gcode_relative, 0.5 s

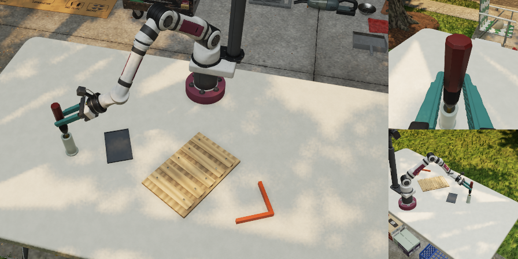R 437 -424 185, 28 -86 -43, -95 -31 0, 28. Camera 1216 227 1241, -62 -14 -77, -23 97 1

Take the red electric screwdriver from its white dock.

G91 G1 X-1.4 Y3.5 Z56.3 A0.0 B0.0 C0.0 S0.0
